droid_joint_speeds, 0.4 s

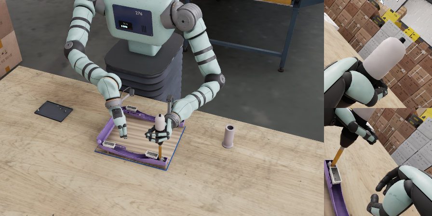R joints 77 4 -59 58 56 -59 55, 576 180 131, 5 18 -98, 83 54 14, 2, tips 15 29 91, 15 51 92, 5 36 62. L joints 14 34 -7 101 2 -16 133, 593 285 187, 71 -70 2, -70 -71 4, 0, tips 13 -32 102, 17 -37 103, 3 -36 101. Torso joints 240. Base. Camera 1477 688 1132, -71 -28 -64, -37 93 1

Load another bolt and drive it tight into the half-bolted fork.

[0.00, 0.00, 0.00, 0.00, 0.00, 0.00, 0.00, 0.97, 0.000, 0.000, 0.000, 0.000, 0.000, 0.000, 0.000, 0.000, 0.000, 0.00, -0.03, 0.00, -0.01, -0.02, 0.02, -0.02, 1.00, 0.000, 0.000, 0.000, 0.000, 0.000, 0.000, 0.000, 0.000, 0.000, 0.000, 0.000, 0.000, 0.000]
